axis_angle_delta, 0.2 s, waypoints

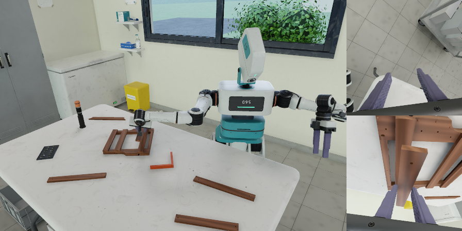R 222 -646 112, -67 -21 -71, 10 -98 19, 35. L 457 328 144, 34 -1 -94, 93 17 33, 66. Base. Camera 1559 -218 875, -89 -14 -44, -14 99 -4

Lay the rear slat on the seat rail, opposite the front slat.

right position: 0.3 3.1 -1.8; rotation: 0.95 0.30 0.06 8.6; gripper: 2.0
left position: 0.0 0.0 0.0
